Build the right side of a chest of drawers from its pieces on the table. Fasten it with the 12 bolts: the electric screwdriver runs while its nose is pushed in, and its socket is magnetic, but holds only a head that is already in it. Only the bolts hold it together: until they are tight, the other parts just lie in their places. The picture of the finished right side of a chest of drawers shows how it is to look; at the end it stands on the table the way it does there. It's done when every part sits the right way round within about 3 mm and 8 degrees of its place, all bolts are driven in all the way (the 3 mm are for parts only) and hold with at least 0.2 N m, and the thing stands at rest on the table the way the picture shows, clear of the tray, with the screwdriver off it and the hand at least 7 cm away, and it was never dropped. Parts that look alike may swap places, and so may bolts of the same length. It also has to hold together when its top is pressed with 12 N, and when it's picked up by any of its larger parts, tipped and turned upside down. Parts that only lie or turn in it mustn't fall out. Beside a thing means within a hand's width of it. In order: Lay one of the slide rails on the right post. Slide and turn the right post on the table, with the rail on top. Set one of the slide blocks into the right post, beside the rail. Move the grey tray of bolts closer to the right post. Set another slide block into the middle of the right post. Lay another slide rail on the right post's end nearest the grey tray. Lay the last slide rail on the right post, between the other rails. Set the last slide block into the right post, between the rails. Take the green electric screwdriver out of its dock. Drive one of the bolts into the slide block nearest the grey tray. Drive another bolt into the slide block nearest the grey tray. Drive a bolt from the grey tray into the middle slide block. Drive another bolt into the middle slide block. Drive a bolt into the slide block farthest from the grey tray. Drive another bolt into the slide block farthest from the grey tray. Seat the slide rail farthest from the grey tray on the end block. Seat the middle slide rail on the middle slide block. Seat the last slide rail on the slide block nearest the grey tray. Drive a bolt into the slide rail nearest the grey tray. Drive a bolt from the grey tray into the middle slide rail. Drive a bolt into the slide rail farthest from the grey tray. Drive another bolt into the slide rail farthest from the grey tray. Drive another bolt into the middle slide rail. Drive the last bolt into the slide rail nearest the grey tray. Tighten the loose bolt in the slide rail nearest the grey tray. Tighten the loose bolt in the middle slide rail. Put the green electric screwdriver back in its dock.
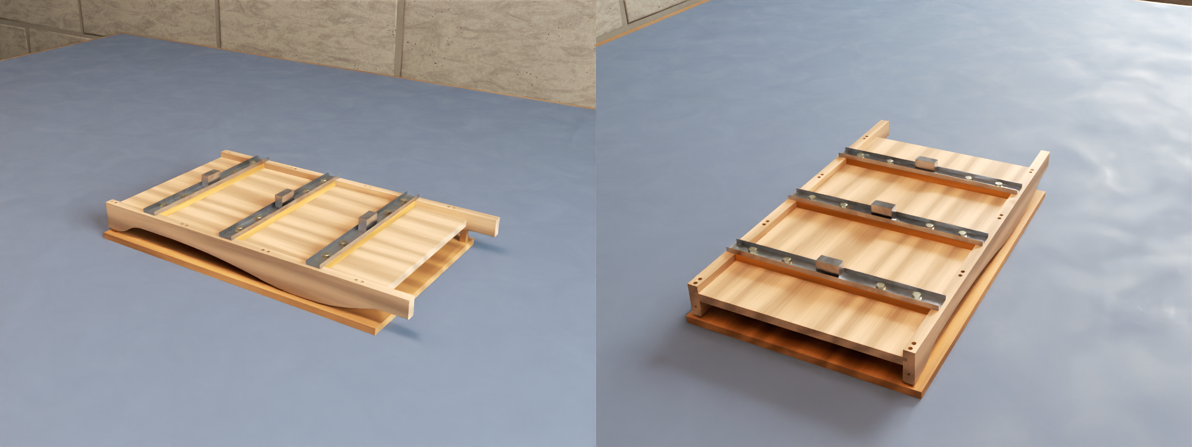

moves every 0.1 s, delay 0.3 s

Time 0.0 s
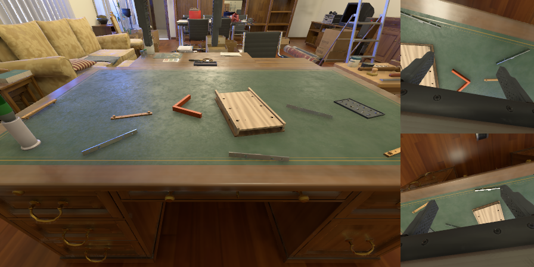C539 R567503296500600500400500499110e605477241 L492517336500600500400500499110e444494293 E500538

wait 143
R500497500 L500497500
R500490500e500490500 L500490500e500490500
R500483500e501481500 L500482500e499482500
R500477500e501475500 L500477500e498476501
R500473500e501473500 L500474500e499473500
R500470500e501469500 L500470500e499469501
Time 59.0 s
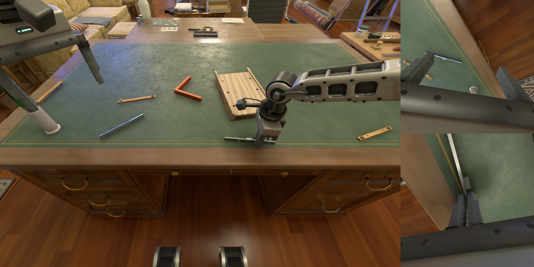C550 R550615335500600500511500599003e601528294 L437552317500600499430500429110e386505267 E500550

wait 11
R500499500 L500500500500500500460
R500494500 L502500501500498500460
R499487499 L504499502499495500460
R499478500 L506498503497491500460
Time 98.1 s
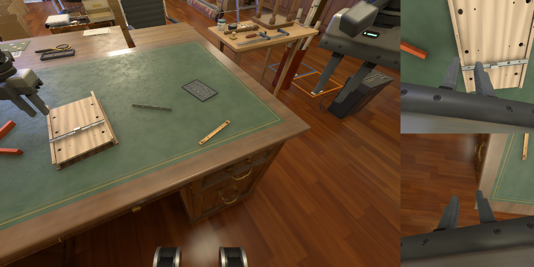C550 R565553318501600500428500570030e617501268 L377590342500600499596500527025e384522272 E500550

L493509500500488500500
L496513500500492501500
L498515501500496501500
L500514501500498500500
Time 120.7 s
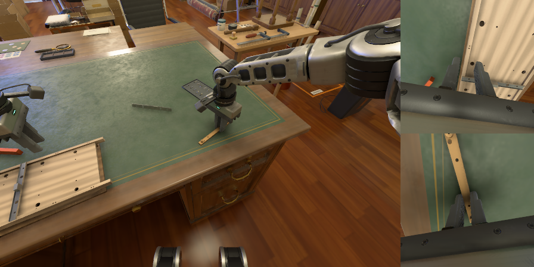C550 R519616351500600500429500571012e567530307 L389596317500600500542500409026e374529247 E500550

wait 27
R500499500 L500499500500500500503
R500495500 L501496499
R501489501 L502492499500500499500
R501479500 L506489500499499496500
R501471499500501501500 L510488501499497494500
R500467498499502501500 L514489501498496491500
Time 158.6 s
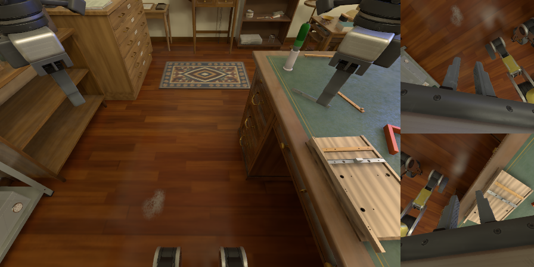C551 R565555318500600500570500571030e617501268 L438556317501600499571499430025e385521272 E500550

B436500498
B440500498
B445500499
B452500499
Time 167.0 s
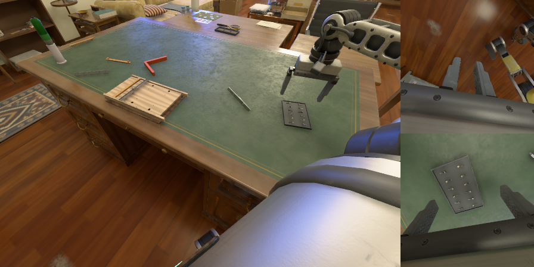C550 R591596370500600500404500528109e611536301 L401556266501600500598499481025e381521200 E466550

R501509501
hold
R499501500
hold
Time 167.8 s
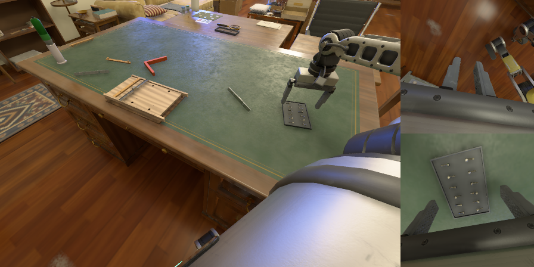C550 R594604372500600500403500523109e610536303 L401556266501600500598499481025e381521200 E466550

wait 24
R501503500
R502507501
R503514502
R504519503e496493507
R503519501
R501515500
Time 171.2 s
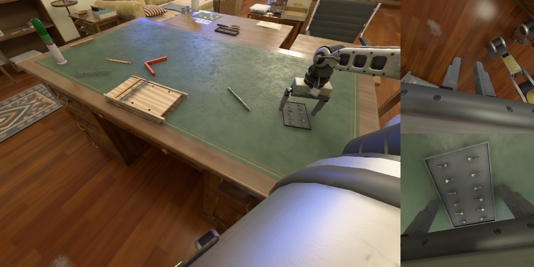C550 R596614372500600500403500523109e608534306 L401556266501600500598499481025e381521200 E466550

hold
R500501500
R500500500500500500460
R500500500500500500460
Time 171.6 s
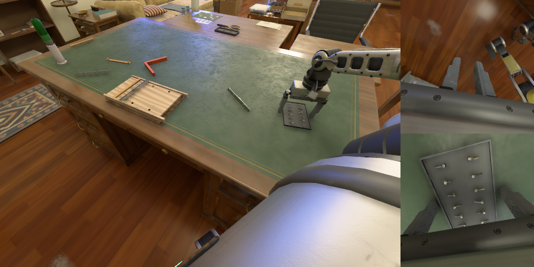C550 R596617373500600500403500523109e607533307 L401556266501600500598499481025e381521200 E466550

R499500500500500500460
R499500500500500500490
R499500500500500500490
R499500500500500500490
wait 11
R499499500
R499497500
R499495500
R498490500
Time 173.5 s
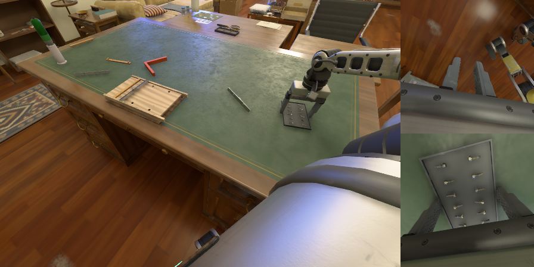C550 R596617373500600500403500523095e607533307 L401556266501600500598499481025e381521200 E466550

R498486500
R497482500501499500500
R496482499
R493482498500498500500
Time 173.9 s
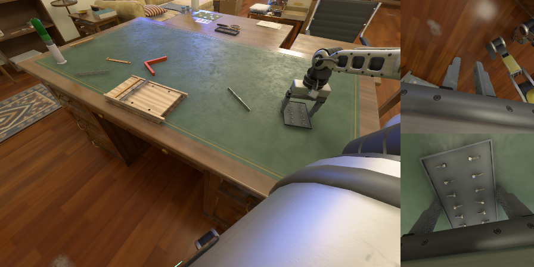C551 R595615372500600500403500523095e608534306 L401556266501600500598499481025e381521200 E466550

R490484497500497500500e501497498
R486484496500496500500
R484484494500495500500
R481484494500494500500
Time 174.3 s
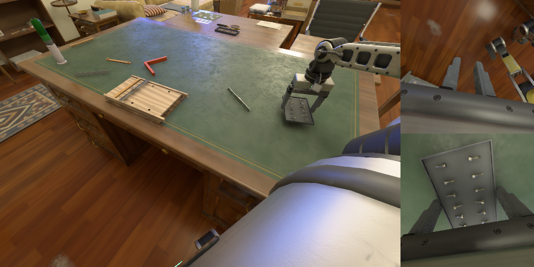C551 R593609372501600500402501520095e609535304 L401556266501600500598499481025e381522200 E466550

R478485494500493500500
R475489492500492500500
R474493490500492500500
R471494491500491500500
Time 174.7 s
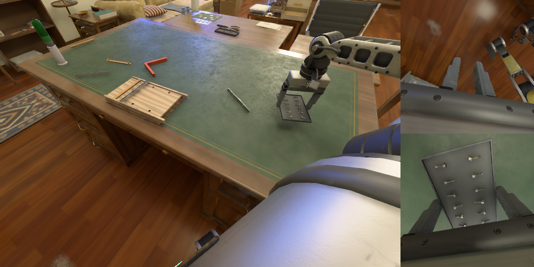C551 R586604369501600500401501512095e610535303 L401558266501600500598499481025e381522200 E466550

R469495491500490500500
R467496491500490501500
R466497489500490501500
R467497489500490500500e493500510
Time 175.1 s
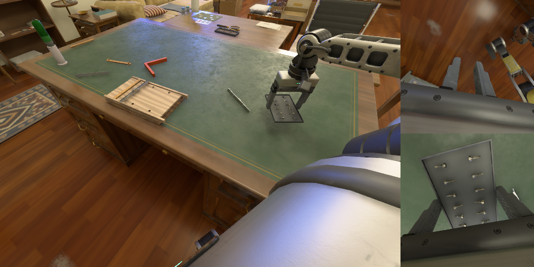C551 R574602365501600501400501499095e610534303 L401557266501600500598499481025e381522200 E466550

R468497489500490500500
R468497489499490500500
R467496489500490500500
R467497490500489500500
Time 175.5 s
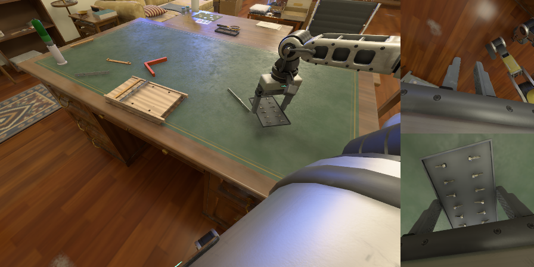C551 R560601361501600501401501484095e607532307 L401557266501600500598499481025e381521200 E466550

R468497490500489500500
R469498489500490500500
R469497488500490500500
R468496489500490501500
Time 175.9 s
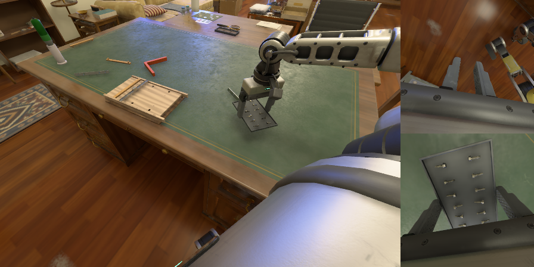C551 R545601356501600500405501468095e602530313 L401556266501600500598499481025e381521200 E466550

R469496490500490501500
R471499490500491500500
R473502490500492500500
R477506491500492500500
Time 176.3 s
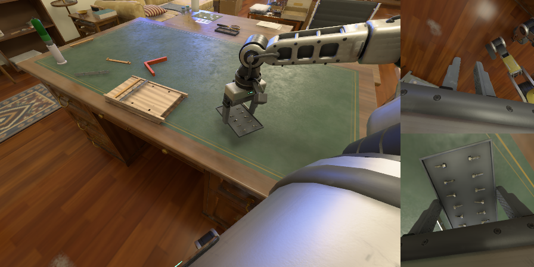C551 R532601351500600500411500454095e596528320 L401556266501600500598499481025e381521200 E466550

R480508492500493500500
R482509493500494500500
R484508494500495500500
R487509496500496500500
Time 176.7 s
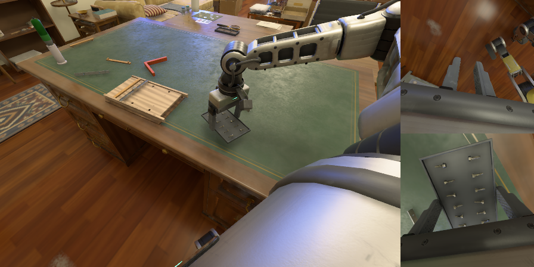C551 R521604347500600500418501443095e587526326 L401556266501600500598499481025e381521200 E466550

R490509498500497500500
R493509498500498500500
R495509498
R497509498500499500500
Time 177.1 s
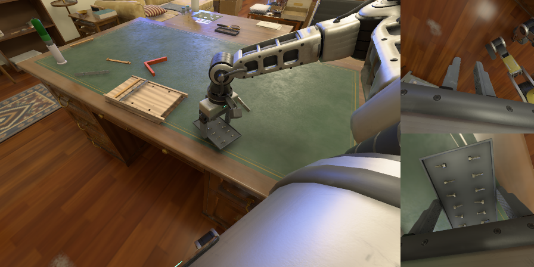C551 R514610345501600500422501438095e580527330 L401556266501600500598499481025e381521200 E466550

R499507499
R500504499
R500502500
R500500500
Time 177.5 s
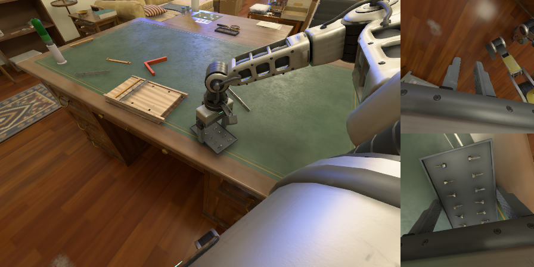C551 R512615344500600500423500436095e577529332 L401556266501600500598499481025e381521200 E466550

R500499500
hold
hold
R500497499
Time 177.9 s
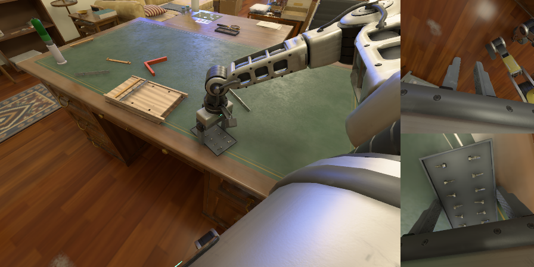C551 R512617344500600500423500436095e576530332 L401556266501600500598499481025e381521200 E466550

hold
hold
hold
R500497500
hold
hold
R500500500500500500514
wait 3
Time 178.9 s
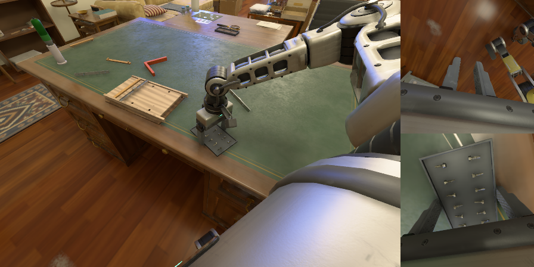C551 R512617344500600500423500436095e576530332 L401556266501600500598499481025e381522200 E466550

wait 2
R500499500
R499497500
R499490500
R500482500
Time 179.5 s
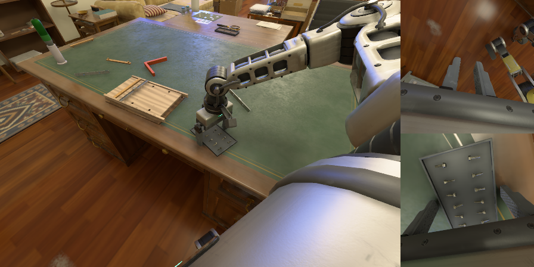C550 R512617344500600500423500436109e576530332 L401556266501600500598499481025e381522200 E466550

R500471500
R499461500500501500500
R499456500500503500500
R499458500500505500500
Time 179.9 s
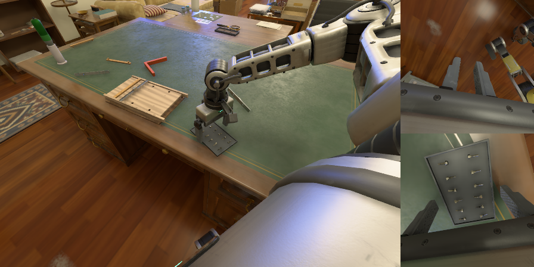C550 R512611344500600500423501436109e577529332 L401556266501600500598499481025e381522200 E466550

R498462500500509500500
R497467499500513500500
R496471497500515500500e498487499
R495474496500517500500
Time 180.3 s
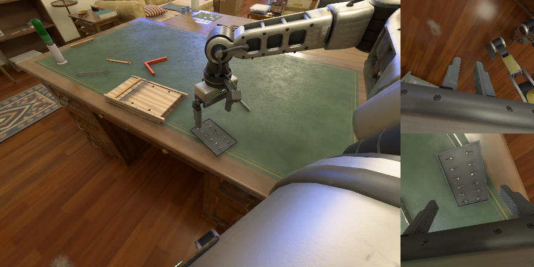C550 R512593344500600501419500441109e581524330 L401556266501600500598499481025e381522200 E466550

R496475495500518500500
R496475495499518500500
R496473496499518500500
R495473497500518499500
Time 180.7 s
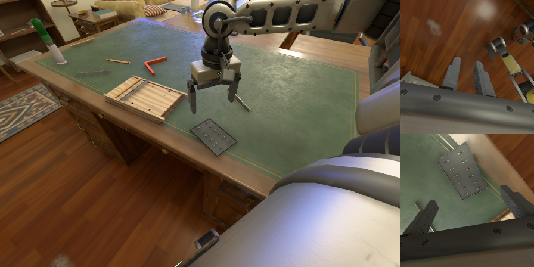C550 R510580343500600501408500462109e581519329 L401556266501600500598499481025e381522200 E466550

R494473497500517500500
R494473497500517500500
R495475497500517500500
R495479497500515500500
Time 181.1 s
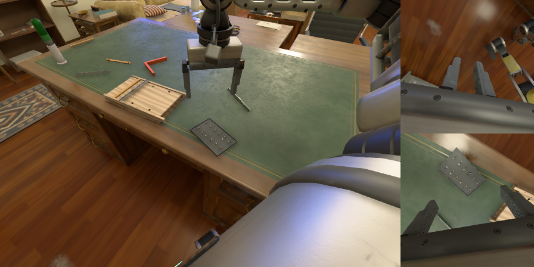C550 R508568341500600501401500488109e579515329 L401556266501600500598499481025e381521200 E466550

R496484498500512500500
R497489498500508500500e496491499
R498494499500505500500
R499497500
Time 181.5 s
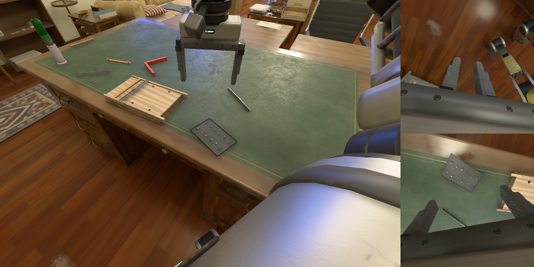C550 R506558340500600501401500512109e577511329 L401556266501600500598499481025e381521200 E466550

hold
R500500500
hold
hold
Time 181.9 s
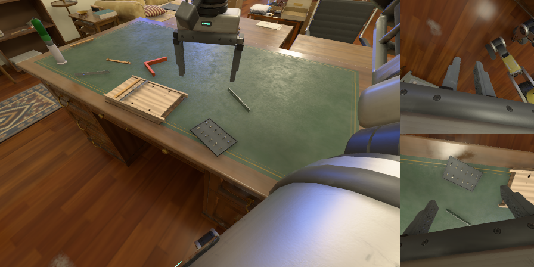C550 R505556339500600501402500519109e576509329 L401556266501600500598499481025e381522200 E466550

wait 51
R498500500 L499500498 B500500507
R493500500500498500500 L497500493500498500500 B500500520
R484500499500496500500 L494500485500496500500 B500500535
R477500498500494500500 L491500479500494500500 B500500548
R476500498500494500500 L491500478500494500500 B500500559
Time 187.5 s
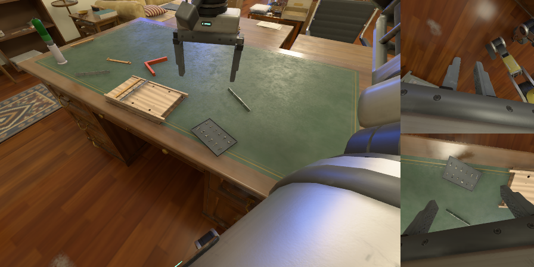C551 R505556339500600501402500518109e576509329 L401556266501600500598499481025e381522199 E466550

R478500498500495500500 L493500480500495500500 B500500566
R483500498500496500500 L495500483500496500500 B500500570
R488500498500497500500 L497500488500497500500 B500500571
L499500494 B500500569
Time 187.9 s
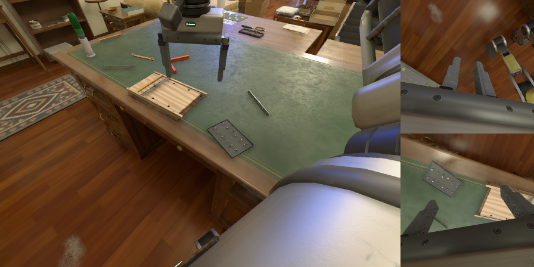C551 R497556339500600500401500511109e568507331 L398556258500600500599500489025e382523191 E466550

R501500500 L500500501 B500500562
R507500501500501500500 L502500507500501500500 B500500552
R513500502500503500500 L504500513500503500500 B500500540
R519500502500505500500 L506500518499505500500 B500500527
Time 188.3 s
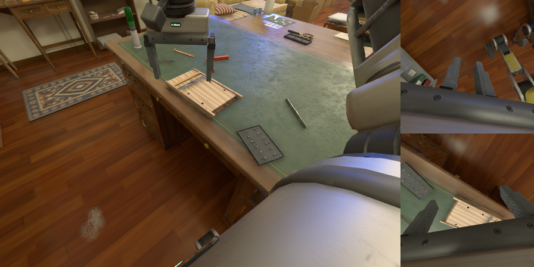C550 R491556338500600500400500506109e563506332 L396556253501600500600499493025e383524186 E466550

R523500502500506500500 L508500521499506500500 B500500512
R524500502500506500500 L509500522500506500500
R521500502500505500500 L508500519500505500500
R514500501500503500500e513501494 L505500512500503500500
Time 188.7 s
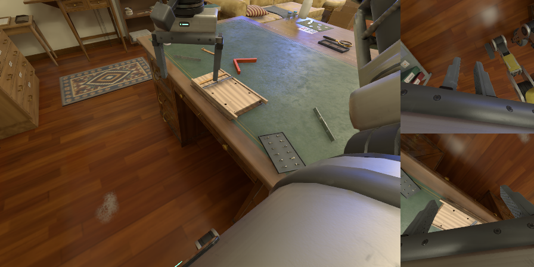C550 R496556339501600500401501511109e568507332 L398556258501600500599499489025e382523191 E466550

R506500500 L502500506
hold
hold
hold
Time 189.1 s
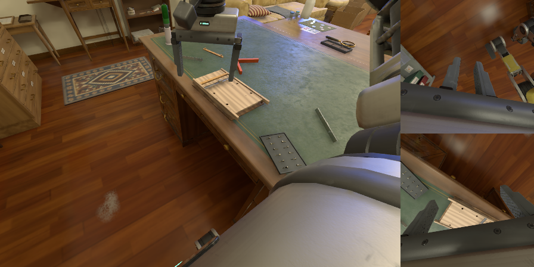C551 R505556339500600500402500518109e575509329 L401556266501600499598499482025e381522200 E466550

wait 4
B503500500
B508500500
B514500500
B519500500
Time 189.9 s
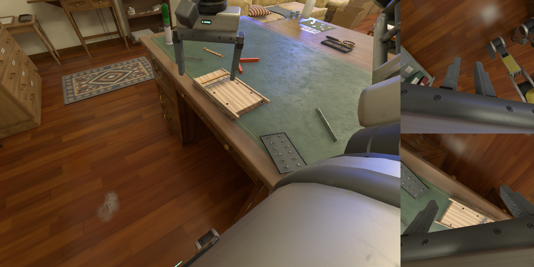C550 R505555339500600500402500518109e576508329 L401556266501600500598499482025e381522201 E466550

B524500500
B529500500
B534500500
B539500500
